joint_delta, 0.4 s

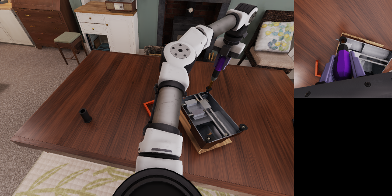R joints -5 105 94 49 76 97 -13, 869 -229 302, 0 0 -100, -52 -86 0, 29. Torso joints 664. Base. Head 11 48. Camera 246 15 694, 66 13 -74, 19 -98 0

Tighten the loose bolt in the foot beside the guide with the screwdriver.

R499497502505502496497488 B500500500
